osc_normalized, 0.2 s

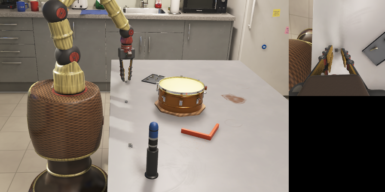R 333 243 33, 0 1 -100, 97 22 0, 28. Base. Camera 264 -1623 694, 9 92 -39, 100 -8 3

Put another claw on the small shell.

[0.009, 0.000, -0.033, 0.003, -0.009, 0.015, 0.58, 0.000, 0.000, 0.000]
